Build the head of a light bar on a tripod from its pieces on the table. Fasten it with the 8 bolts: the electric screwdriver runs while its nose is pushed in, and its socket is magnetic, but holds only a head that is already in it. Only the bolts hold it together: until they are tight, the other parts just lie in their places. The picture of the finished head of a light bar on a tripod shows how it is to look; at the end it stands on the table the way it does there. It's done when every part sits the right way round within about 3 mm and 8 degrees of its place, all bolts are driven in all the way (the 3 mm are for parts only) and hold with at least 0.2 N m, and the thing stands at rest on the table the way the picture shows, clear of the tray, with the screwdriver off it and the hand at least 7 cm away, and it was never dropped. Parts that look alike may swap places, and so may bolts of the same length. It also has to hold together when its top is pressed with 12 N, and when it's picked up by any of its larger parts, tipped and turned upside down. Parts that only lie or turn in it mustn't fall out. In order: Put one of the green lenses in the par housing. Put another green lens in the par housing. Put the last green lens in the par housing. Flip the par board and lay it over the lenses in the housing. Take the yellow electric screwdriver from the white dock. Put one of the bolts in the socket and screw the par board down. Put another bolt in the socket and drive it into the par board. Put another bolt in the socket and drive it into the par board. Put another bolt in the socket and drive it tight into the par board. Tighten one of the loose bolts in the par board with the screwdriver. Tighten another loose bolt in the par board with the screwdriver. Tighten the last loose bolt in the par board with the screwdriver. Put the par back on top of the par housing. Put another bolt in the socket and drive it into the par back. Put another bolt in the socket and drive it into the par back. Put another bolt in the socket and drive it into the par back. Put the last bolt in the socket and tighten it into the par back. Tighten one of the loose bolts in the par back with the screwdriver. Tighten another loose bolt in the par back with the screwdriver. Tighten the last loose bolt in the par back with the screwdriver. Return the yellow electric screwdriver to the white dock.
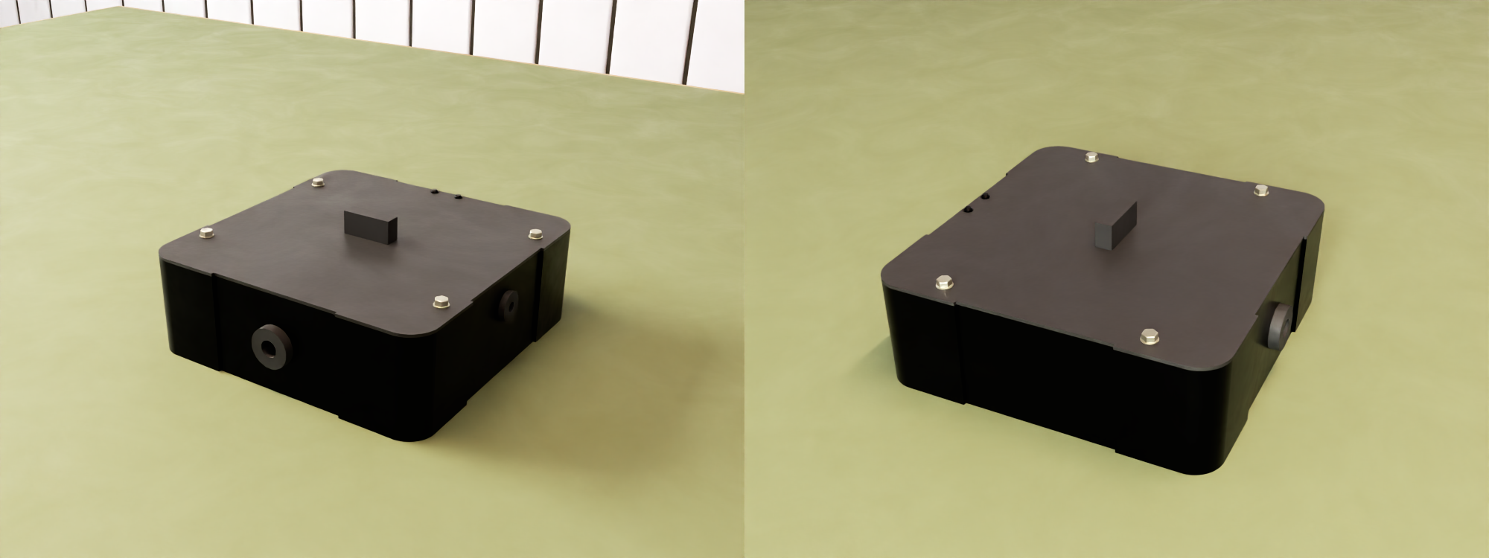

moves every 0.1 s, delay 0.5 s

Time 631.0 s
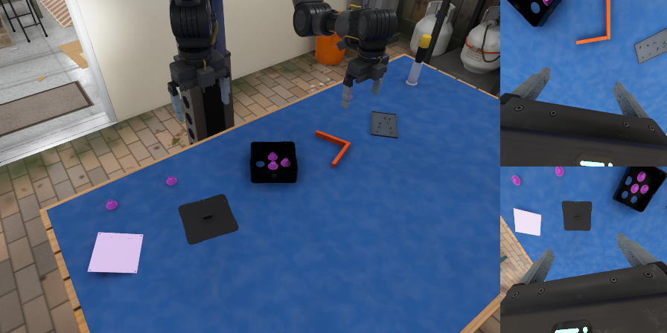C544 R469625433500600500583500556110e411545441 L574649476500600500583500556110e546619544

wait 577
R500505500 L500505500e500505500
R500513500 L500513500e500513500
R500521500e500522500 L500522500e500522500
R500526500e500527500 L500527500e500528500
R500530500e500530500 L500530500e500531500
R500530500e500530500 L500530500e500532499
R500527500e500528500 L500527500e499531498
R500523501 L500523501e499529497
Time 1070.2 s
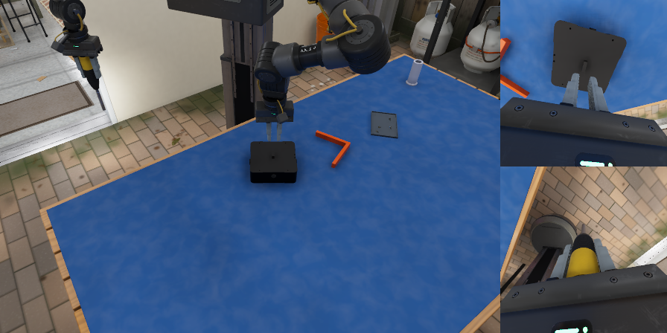C544 R368653517500600500400500508036e329559555 L517686479502600500400502498017e565594451

R512499489499496500500 L512500510500496500500 B487499573
R510498492499497500500 L509500508500497500500 B486499577
R508498494 L507499507500498500500 B486499580
R507498496500498500500 L505499506499498500500 B486499581
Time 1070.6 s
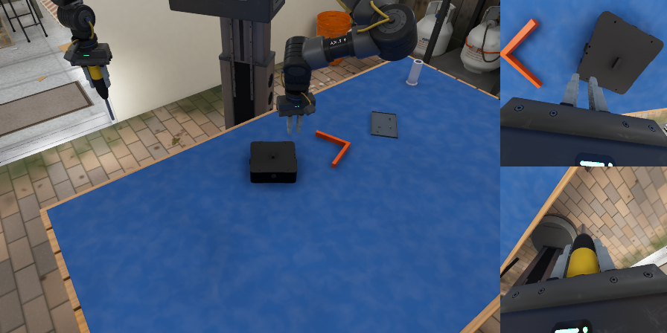C544 R384652500500600501401500489036e341559528 L537686491501600501402501479017e592594473

L503500503 B486499579
L500500500500500500500 B486499577
R497499502500501500500 L498499498 B487499573
R493499503500502500500 L496499496500502500500 B488499566
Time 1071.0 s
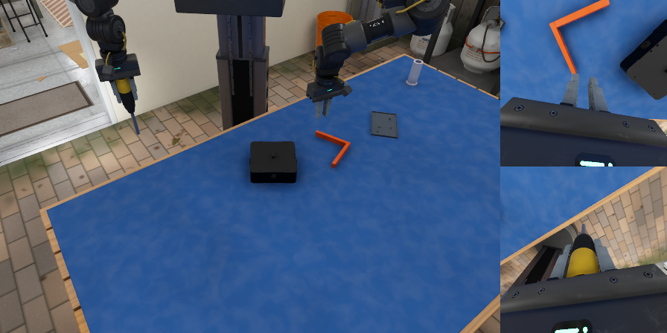C544 R411652482500600500407500463036e363559500 L561686514501600501411501454017e619594511

R488499504500503500500 L495500492500503500500 B490499556
R484499504500503500500 L493500488500503500500 B492499547
R481499504500504500500 L492499485500504499500 B494500537
R479499503500505500500e481497507 L491500484500505499500 B495500527
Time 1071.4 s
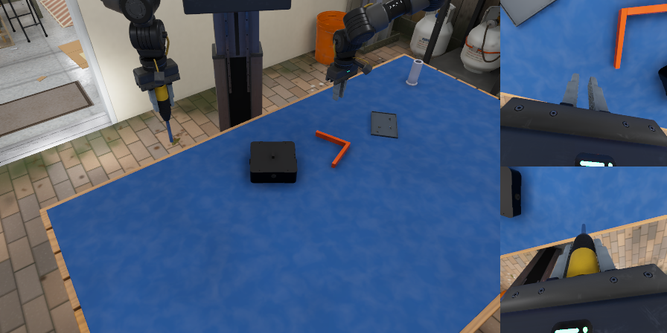C544 R442652474500600500420500440036e387559481 L578686544500600501427501432017e634594550

R478499504500505500500 L492500483500505500500 B497500515
R477499506500505500500 L492500483500505500500e492497480
R478499506500504500500 L492499484500504500500
R484500504500503500500 L494500488500503500500
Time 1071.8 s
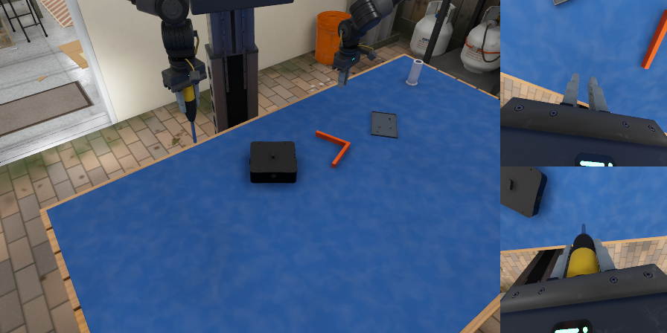C544 R454652474500600500427500432036e398560473 L582686558501600501434501425017e636594571

R491500502 L497500493500502500500
R497498502500501500500 L499500497
hold
hold
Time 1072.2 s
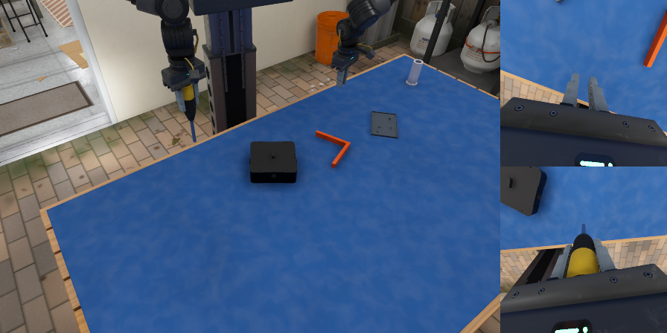C544 R449652476500600500424500435036e392559475 L580686555501600500431501428017e633594567

hold
R499499500
hold
hold
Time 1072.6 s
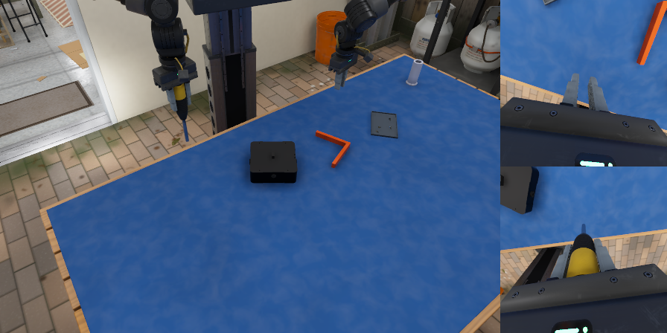C544 R445652476500600500423500437036e390559476 L578686552501600501429501429017e632594565

hold
hold
hold
hold
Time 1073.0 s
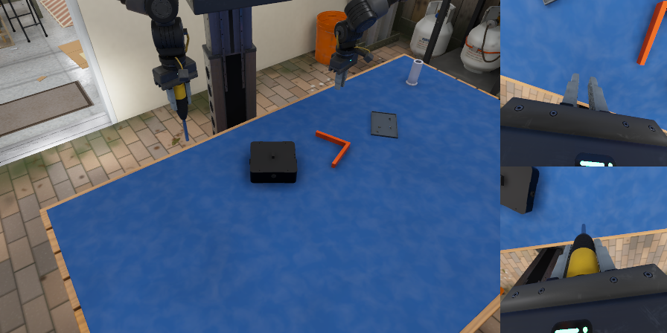C544 R445652476500600500423500437036e390559476 L578686552501600501429501429017e632594565

hold
hold
hold
hold
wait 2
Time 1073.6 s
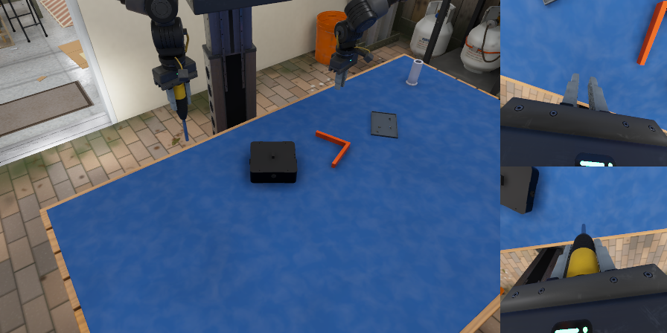C544 R445652476500600500423500437036e390559476 L578686552501600501429501429017e632594565

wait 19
R502497501 L502501499500502500500
R505496502 L504502498500506500500
R513495504 L507505496500511500500
R522495507 L510507494500517500500
R532497510 L515510492500523501500
R540500512 L519511490500528501500
R546502515 L522512488500532500500
R549504516e555501491 L523512487500533500500
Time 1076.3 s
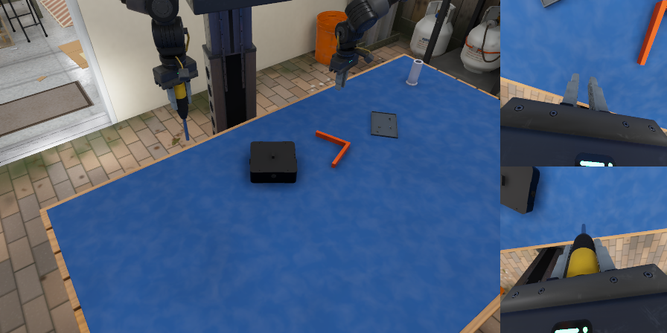C544 R446652477500600500422500437036e392559475 L579687551501600501425501433017e633594566

R550505517 L524512487500534500500
R549504517 L523511489500534501500e504496507
R550504518 L523511489499534501500
R550504517 L523511488499534500500
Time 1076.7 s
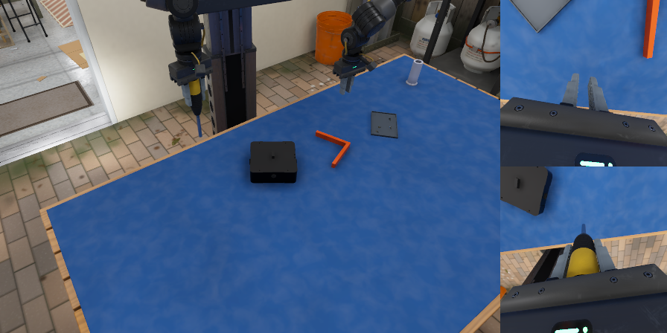C544 R460651481500600500422500437036e409559470 L586691547500600501407501463017e635594571

R551504517e554504507 L523511487500534500500
R552503517e557494513 L522510486500534500503
R552503516e556491517 L523511486499534500500
R551503515 L523512488499534500495
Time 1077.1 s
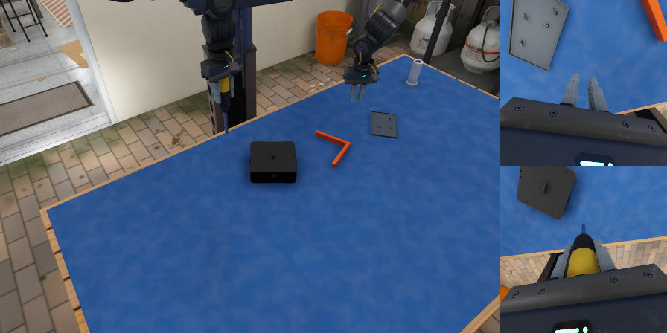C544 R481654488500600500423500437036e432560468 L595696542500600501401500511017e636594574

R549502517 L523513488500534500500
R547502517 L522514487500533500490
R540502513 L519514489500528500500
R533502509 L515512492500523500500
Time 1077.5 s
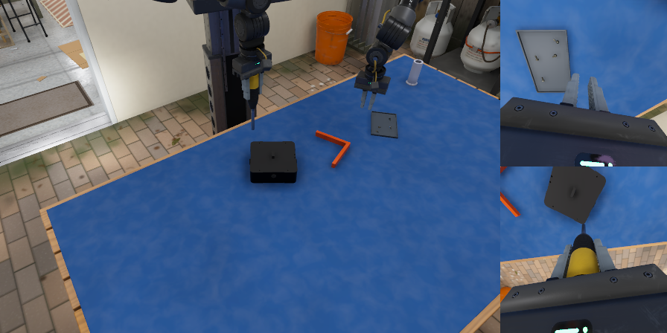C544 R503656494499600500423500437036e456560473 L605701536500600500417500556017e636593573

R524501507 L511508494499517500500
R515500505 L506504496499511500500
R507499502 L503501499
L500500500500502500503
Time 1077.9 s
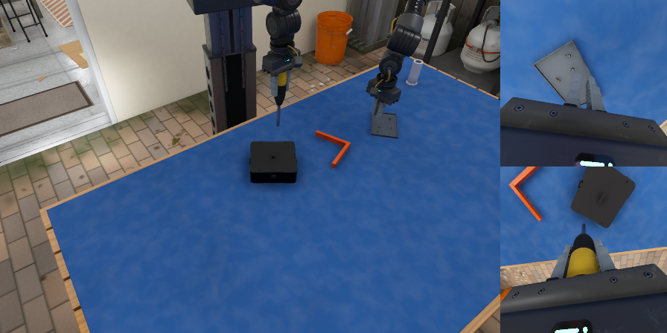C544 R525658501499600500423500437036e474562481 L615708531499600500455500590010e634595570

hold
hold
L500499500500499499496
hold
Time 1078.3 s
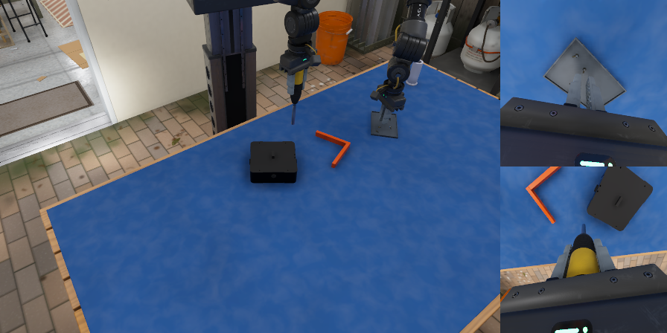C544 R532658503500600500422500437036e480564485 L618710529499600500472500596010e633595569

L500500500500500500500
L500500500500500500506
L499500500500500500500
hold
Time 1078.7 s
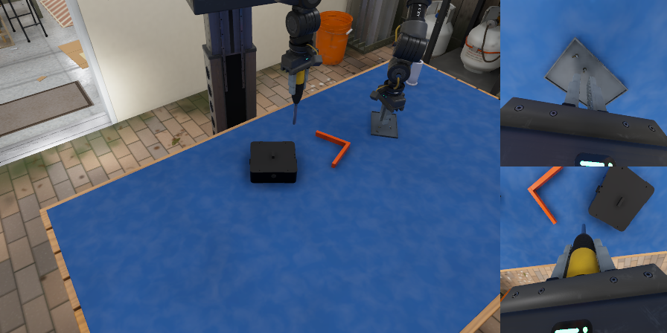C544 R532658503500600500422500437036e480564485 L618710529499600500473500596013e633595569

hold
hold
hold
hold
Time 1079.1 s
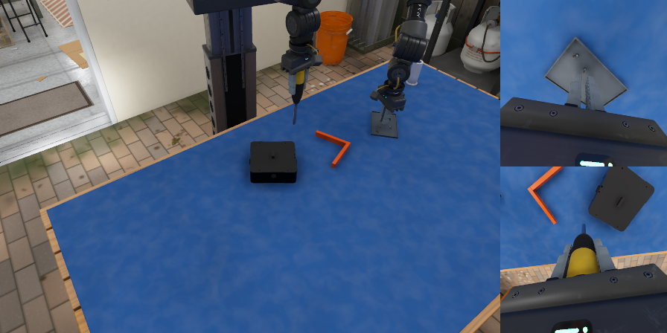C544 R532658503500600500423500437036e480564485 L619710529500600500472500596009e633595568

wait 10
L500501500500500500503
L501506500500501500503
L501510500500501500503
L500512501500501500496
L500511501
L499507501
hold
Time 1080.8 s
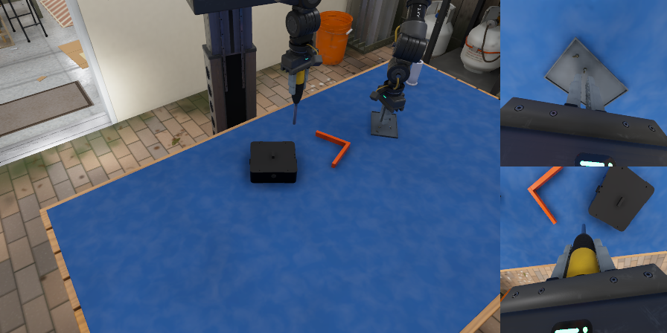C544 R532658503500600500423500437036e480564485 L619711529500600500473500596012e633596568

hold
hold
hold
hold
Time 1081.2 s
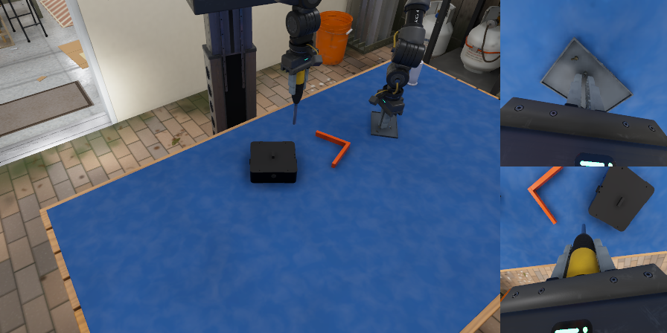C544 R532658503500600500423500437036e480564485 L619716529500600500474500596006e632599567

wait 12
L500501501
L500502501499499500500
hold
L499501500500500500500
L499501500500500500494
hold
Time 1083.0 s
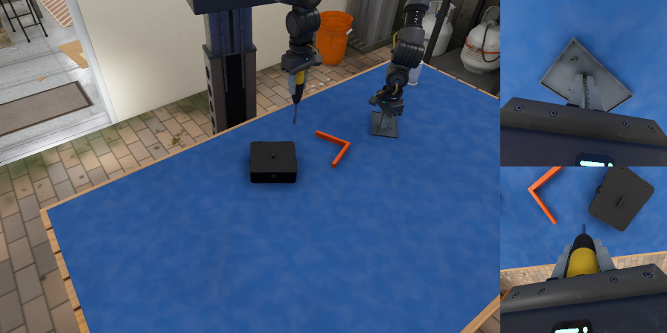C544 R532658503500600500423500437036e480564485 L619716529500600500473500596006e632599567

hold
hold
hold
hold
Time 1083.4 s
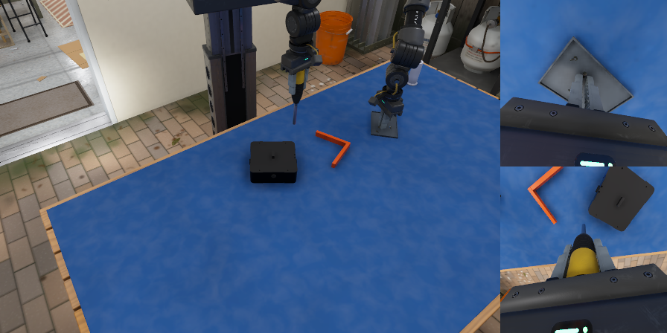C544 R532658503500600500423500437036e480564485 L619716529500600499473501596006e632599568

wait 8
L500499499e500497497
L500497499
L497492498499500501500
L493487497497498502500
L484482494494495503500
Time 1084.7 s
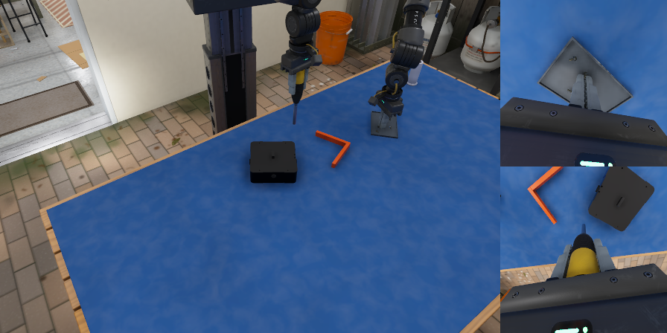C544 R532658503500600500423500437036e480564485 L619716530500600499473501596002e632599568

L475479492491493505500
L465480489487491508500
L456483485483488511500
L449486483481486513500
